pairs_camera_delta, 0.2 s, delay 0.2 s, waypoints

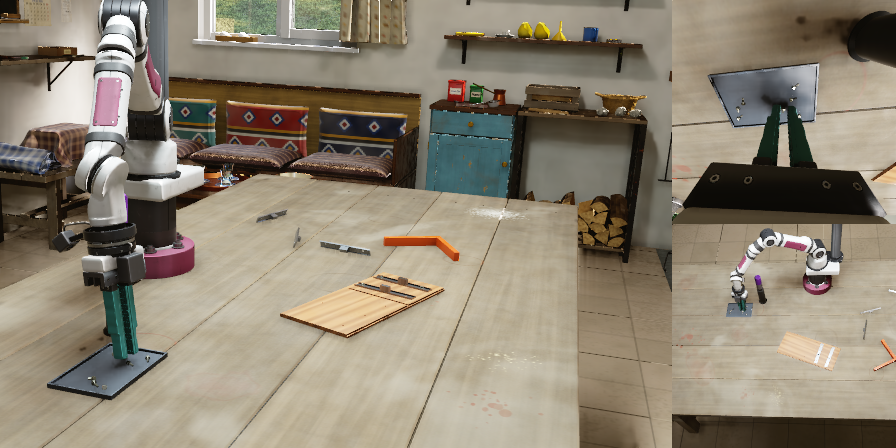R -294 172 1111, 8 98 17, 47 -19 86, 10. Camera 1242, 4 -97 -25

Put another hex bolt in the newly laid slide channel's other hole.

position x=+0 y=+8 z=-1 rotation rx=+0.0 ry=+0.3 rz=+0.1 grip=-1
